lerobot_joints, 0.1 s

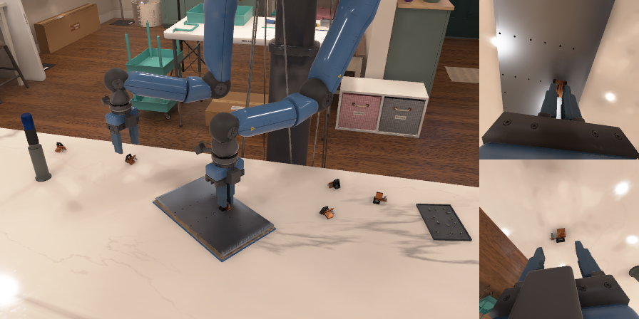R joints 55 -4 111 0 -107 -126, 267 -484 61, 0 0 -100, 95 -32 0, 62. L joints -39 23 73 0 -96 94, 461 -95 45, 0 -1 -100, -82 57 0, 14. Torso joints 688. Camera 1369 166 747, -83 -20 -52, -24 97 0
{"right_j1.pos": 55.3, "right_j2.pos": -3.9, "right_j3.pos": 110.6, "right_j4.pos": 0.1, "right_j5.pos": -106.7, "right_j6.pos": -126.5, "right_grip.pos": 66, "left_j1.pos": -39.0, "left_j2.pos": 22.7, "left_j3.pos": 73.4, "left_j4.pos": 0.3, "left_j5.pos": -96.3, "left_j6.pos": 94.1, "left_grip.pos": 15, "t1.pos": 688.1}

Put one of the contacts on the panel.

{"right_j1.pos": 55.4, "right_j2.pos": -3.9, "right_j3.pos": 110.7, "right_j4.pos": 0.1, "right_j5.pos": -106.8, "right_j6.pos": -126.5, "right_grip.pos": 66, "left_j1.pos": -39.0, "left_j2.pos": 22.5, "left_j3.pos": 73.4, "left_j4.pos": 0.3, "left_j5.pos": -96.1, "left_j6.pos": 94.1, "left_grip.pos": 36, "t1.pos": 688.0}
